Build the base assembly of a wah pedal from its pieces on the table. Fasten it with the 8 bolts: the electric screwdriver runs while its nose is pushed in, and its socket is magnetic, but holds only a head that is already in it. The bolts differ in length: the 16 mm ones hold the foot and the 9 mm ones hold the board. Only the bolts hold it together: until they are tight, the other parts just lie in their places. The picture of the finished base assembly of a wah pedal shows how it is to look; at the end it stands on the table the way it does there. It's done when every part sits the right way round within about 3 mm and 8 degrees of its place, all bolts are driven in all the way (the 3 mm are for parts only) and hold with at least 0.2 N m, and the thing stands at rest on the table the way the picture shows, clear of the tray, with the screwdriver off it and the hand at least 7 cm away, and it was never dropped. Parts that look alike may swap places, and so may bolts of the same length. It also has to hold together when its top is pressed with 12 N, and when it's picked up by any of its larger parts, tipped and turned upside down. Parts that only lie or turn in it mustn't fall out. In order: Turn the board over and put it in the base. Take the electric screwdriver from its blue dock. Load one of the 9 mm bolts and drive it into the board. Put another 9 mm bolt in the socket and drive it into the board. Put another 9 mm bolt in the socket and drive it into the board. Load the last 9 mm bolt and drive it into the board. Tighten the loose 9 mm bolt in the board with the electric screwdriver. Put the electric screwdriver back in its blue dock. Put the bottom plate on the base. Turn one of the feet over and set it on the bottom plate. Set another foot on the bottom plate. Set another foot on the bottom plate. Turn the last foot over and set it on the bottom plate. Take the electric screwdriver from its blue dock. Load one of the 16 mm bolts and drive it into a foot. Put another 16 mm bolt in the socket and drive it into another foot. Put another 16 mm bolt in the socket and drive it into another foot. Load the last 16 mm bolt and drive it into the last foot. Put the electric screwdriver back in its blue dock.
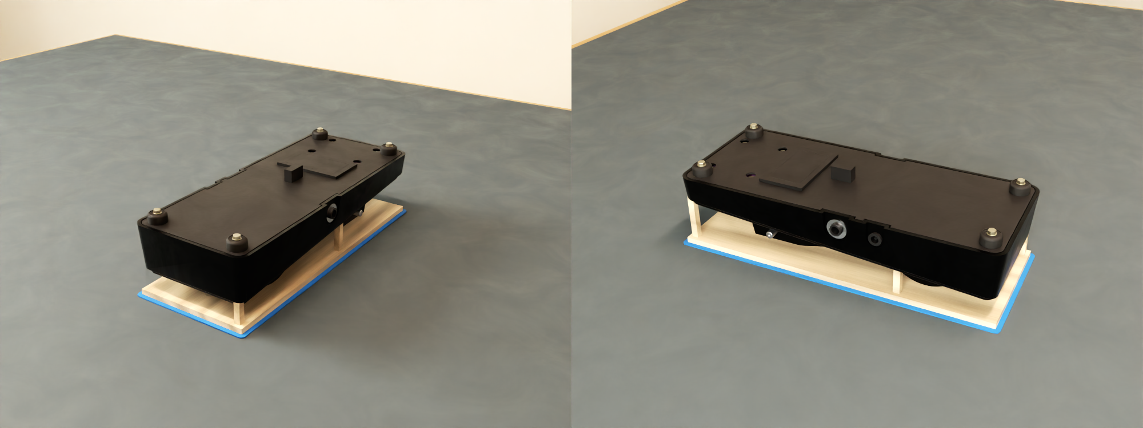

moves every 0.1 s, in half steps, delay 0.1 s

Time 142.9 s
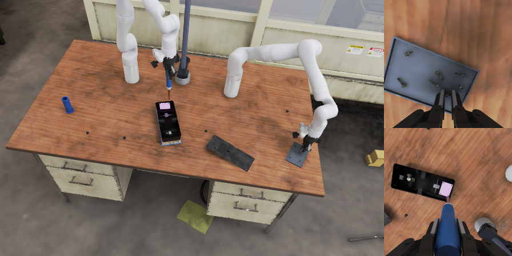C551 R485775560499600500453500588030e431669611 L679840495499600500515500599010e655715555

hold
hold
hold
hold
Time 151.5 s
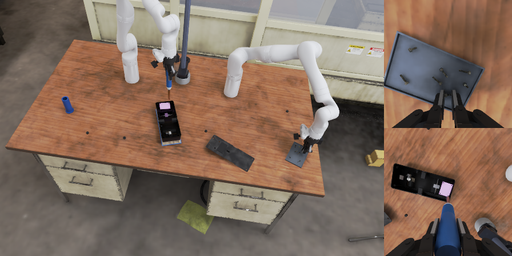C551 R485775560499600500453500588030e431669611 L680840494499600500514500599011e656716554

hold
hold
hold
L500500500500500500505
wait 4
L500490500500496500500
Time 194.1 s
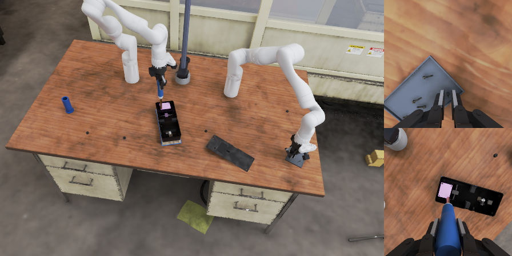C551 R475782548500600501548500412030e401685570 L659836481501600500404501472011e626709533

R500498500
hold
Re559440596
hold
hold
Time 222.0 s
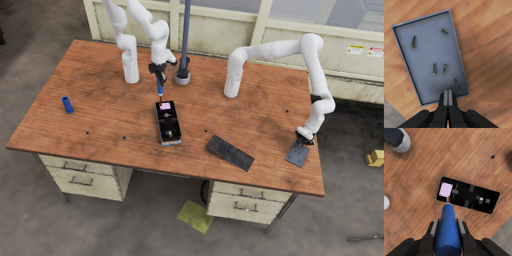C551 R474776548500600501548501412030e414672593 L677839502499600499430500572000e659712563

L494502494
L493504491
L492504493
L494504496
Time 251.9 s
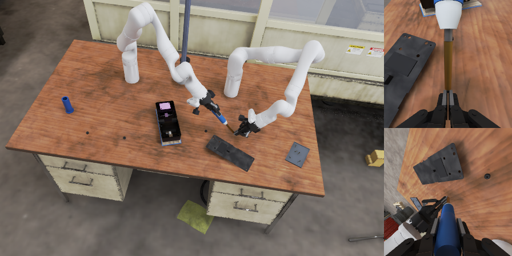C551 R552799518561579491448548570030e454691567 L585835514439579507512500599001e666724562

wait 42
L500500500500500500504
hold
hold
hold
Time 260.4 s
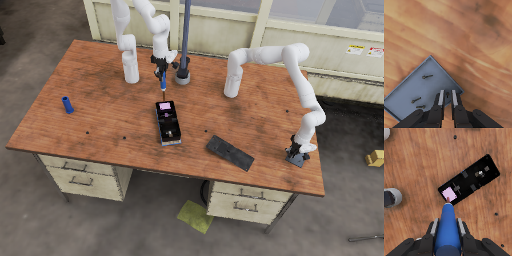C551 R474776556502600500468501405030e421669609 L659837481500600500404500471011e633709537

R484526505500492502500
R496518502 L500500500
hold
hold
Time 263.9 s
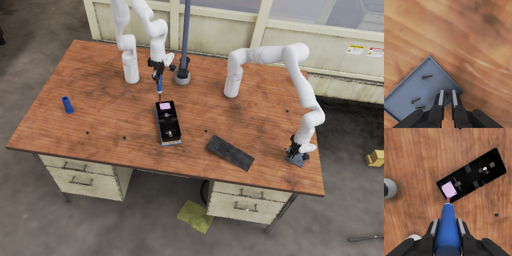C551 R472781557501600500471501404030e421669609 L659837481501600499404500471011e633709537

R502502500
R504502502
R504502502
R502502500
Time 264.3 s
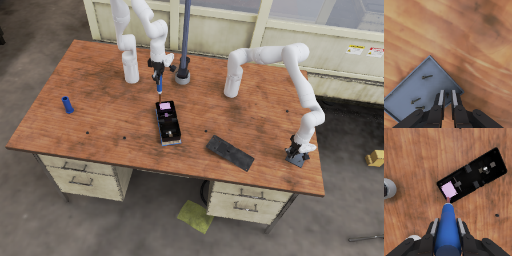C551 R472782557501600500471501404030e421669608 L659837481501600499404500471011e633709537

R498502500
R498502500502500500500
hold
hold
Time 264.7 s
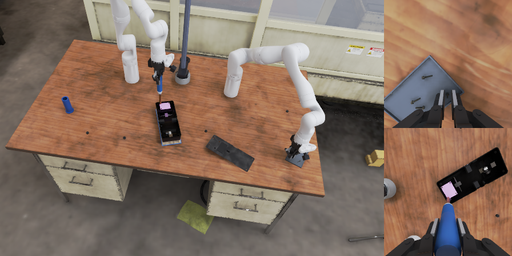C551 R472782557501600500471501404030e421669608 L659837481501600499404500471011e633709537

R500500504
hold
R500500500
R502500498
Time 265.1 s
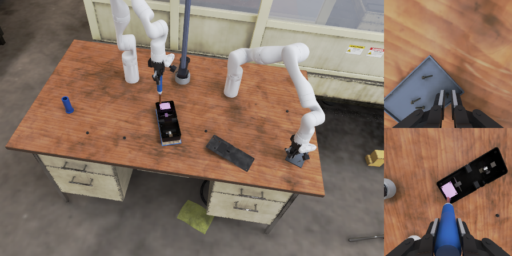C551 R472782557501600500471500404030e421669608 L659837481501600499404500471011e633709537

R502500496
hold
R498500500
R496500502
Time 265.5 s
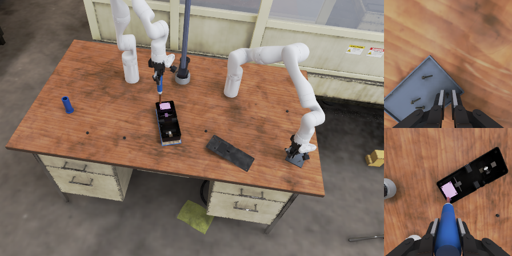C551 R473782557500600501471501404030e421669607 L659837481501600499404500471011e633709537

R496498502
hold
R500500500
R504500502
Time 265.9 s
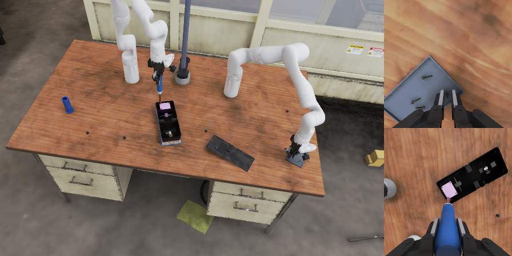C551 R472782557501600501471501404030e421669608 L659837481501600499404500471011e633709537

hold
hold
R498500500
hold
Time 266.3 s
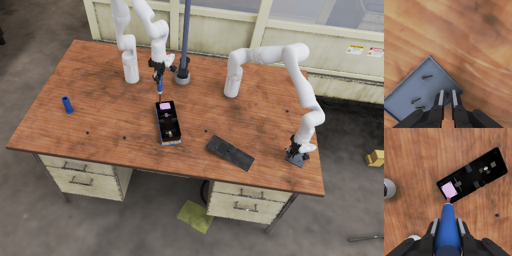C551 R473782557500600500471500404030e421669608 L659837481501600499404500471011e633709537

hold
R500500500
hold
hold
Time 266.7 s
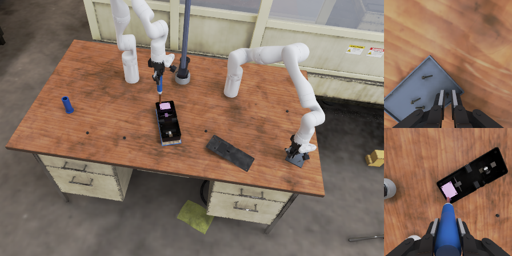C551 R472782557501600500471501404030e421669608 L659837481501600499404500471011e633709537

hold
hold
hold
hold
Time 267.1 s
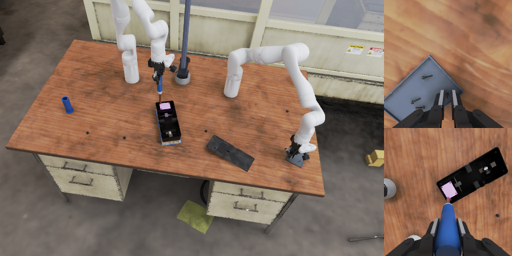C551 R472782557501600501471501404030e421669607 L659837481501600499404500471011e633709537

hold
hold
hold
hold
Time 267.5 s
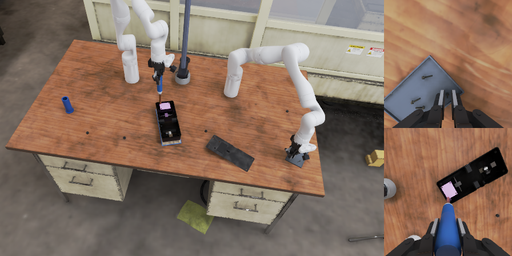C551 R472782557501600501471501404030e421669607 L659837481501600499404500471011e633709537

hold
hold
hold
hold
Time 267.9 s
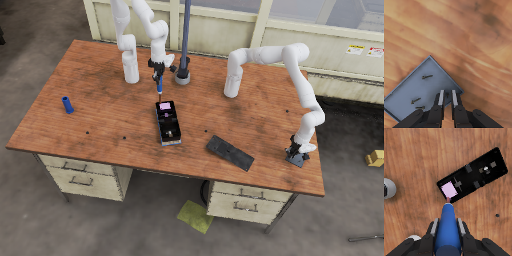C551 R472782557501600501471501404030e421669607 L659837481501600499404500471011e633709537

hold
hold
hold
hold
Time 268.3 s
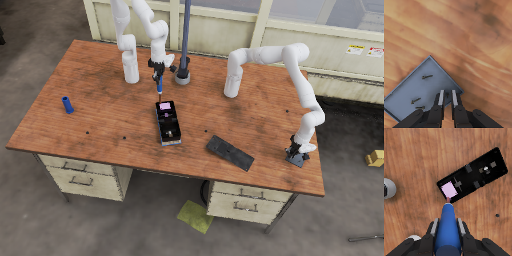C551 R472782557501600501471501404030e421669607 L659837481501600499404500471011e633709537

hold
hold
hold
hold
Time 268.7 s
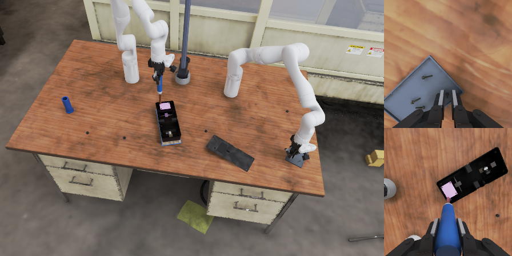C551 R472782557501600501471501404030e421669608 L659837481501600499404500471011e633709537

hold
hold
hold
hold
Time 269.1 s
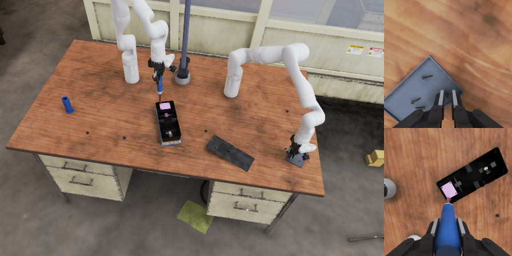C551 R472782557501600501471501404030e421669607 L659837481501600499404500471011e633709537

hold
hold
hold
hold
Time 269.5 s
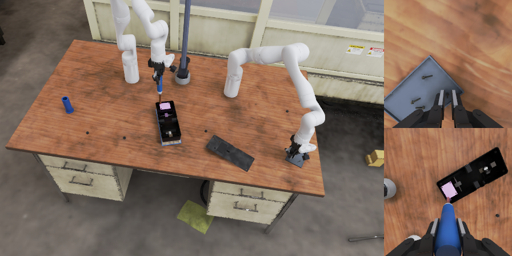C551 R472782557501600501471501404030e421669607 L659837481501600499404500471011e633709537

hold
hold
hold
hold
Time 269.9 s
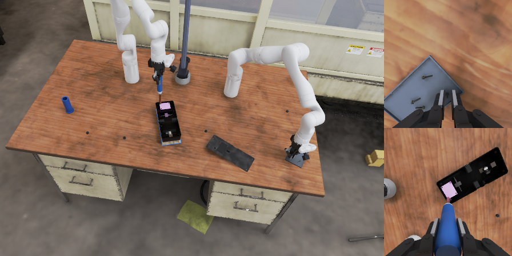C551 R472782557501600501471501404030e421669607 L659837481501600499404500471011e633709537

R500502500
R500504500
R500506500
R500508500500500500500
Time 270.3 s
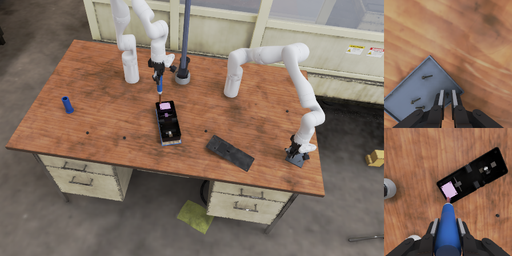C551 R472782557501600501471501404030e421669607 L659837481501600499404500471011e633709537

hold
hold
R500506500
hold
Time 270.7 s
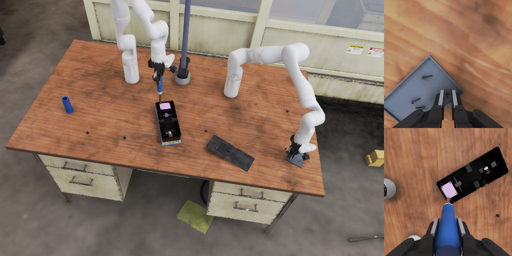C551 R472783557501600501471501404030e421669607 L659837481501600499404500471011e633709537

hold
R498508502
hold
hold
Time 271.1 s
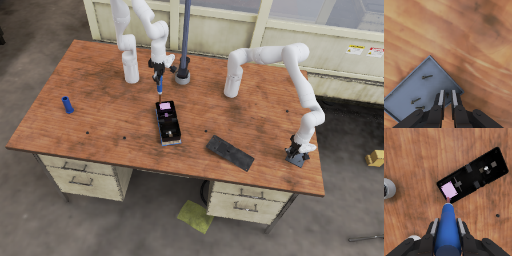C551 R472783557501600501471501404030e421669607 L659837481501600499404500471011e633709537

hold
R500506500
R500506500
hold
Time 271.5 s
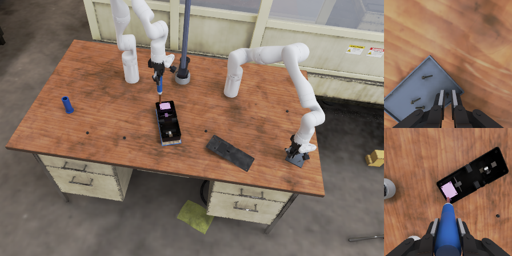C551 R472783557501600500471501404030e421669607 L659837481501600499404500471011e633709537

hold
hold
R500508500
hold
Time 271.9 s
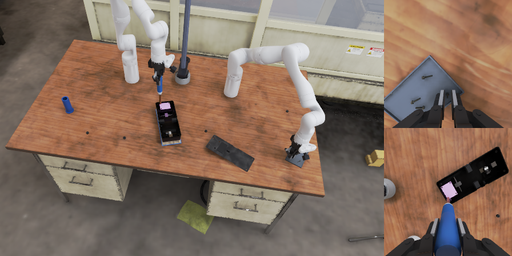C551 R472783557501600500471501404030e421669607 L659837481501600499404500471011e633709537

hold
hold
hold
hold
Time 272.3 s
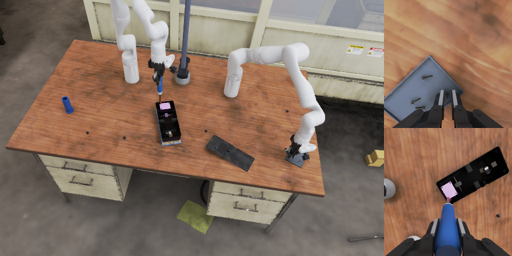C551 R472783557501600500471501404030e421669607 L659837481501600499404500471011e633709537

hold
hold
hold
hold
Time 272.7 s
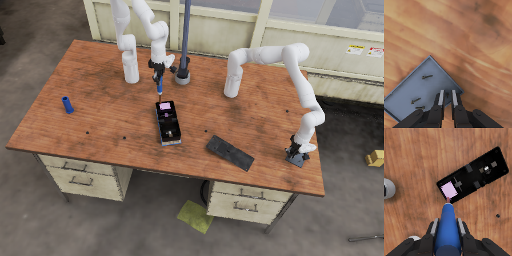C551 R472783557501600500471501404030e421669607 L659837481501600499404500471011e633709537

R500508500
hold
hold
hold
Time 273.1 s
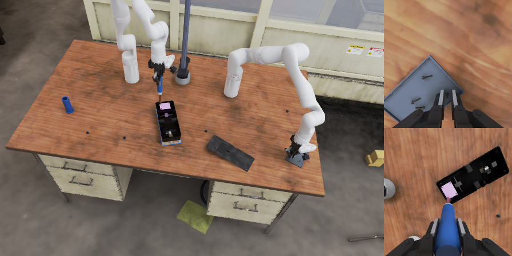C551 R472784557501600501471501404030e421669607 L659837481501600499404500471011e633709537

hold
hold
hold
hold
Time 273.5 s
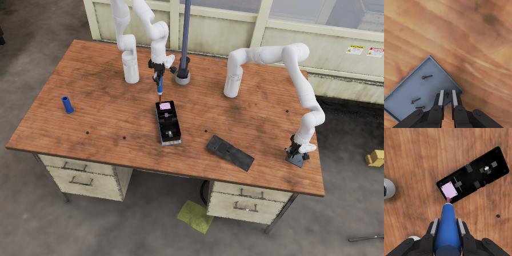C551 R472784557501600500471501404030e421669607 L659837481501600499404500471011e633709537

R500508500
hold
R498506500
hold
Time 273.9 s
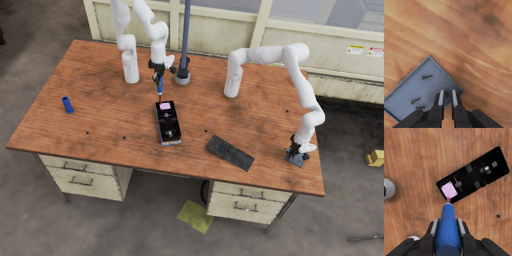C551 R472784557501600501471501404030e421669607 L659837481501600499404500471011e633709537

hold
hold
hold
hold
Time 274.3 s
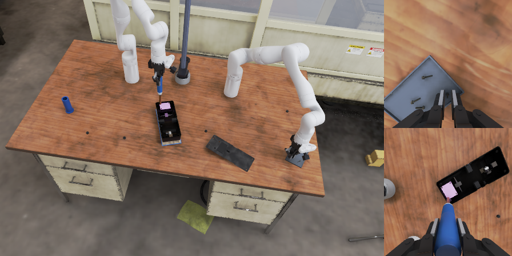C551 R472784557501600501471501404030e421669607 L659837481501600499404500471011e633709537

hold
Re508500503
hold
hold
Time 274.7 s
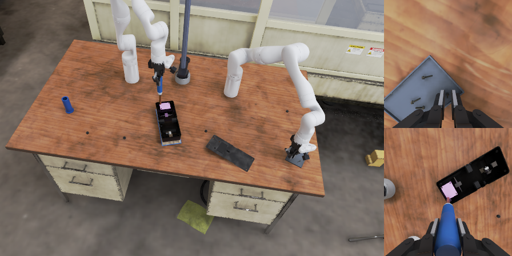C551 R472784557501600501471501404030e422669607 L659837481501600499404500471011e633709537

hold
hold
hold
hold
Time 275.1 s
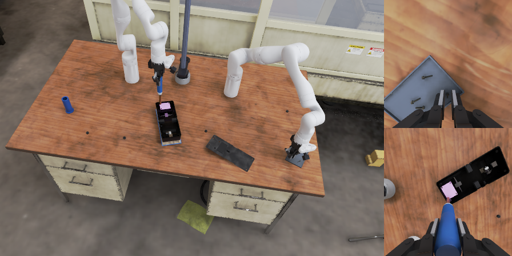C551 R472784557501600501471501404030e422669607 L659837481501600499404500471011e633709537

hold
hold
hold
hold
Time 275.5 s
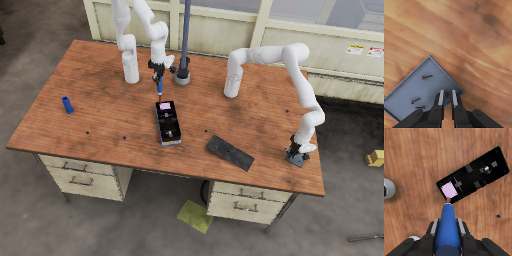C551 R472784557501600501471501404030e422669607 L659837481501600499404500471011e633709537

hold
hold
hold
hold
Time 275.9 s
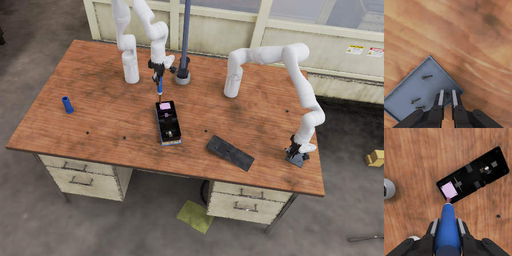C551 R472784557501600501471501404030e422669607 L659837481501600499404500471011e633709537

hold
hold
hold
hold
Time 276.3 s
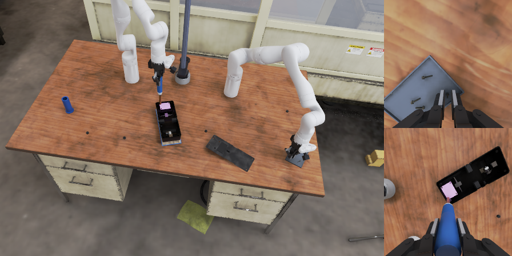C551 R472784557501600501471501404030e422669607 L659837481501600499404500471011e633709537

hold
hold
hold
hold
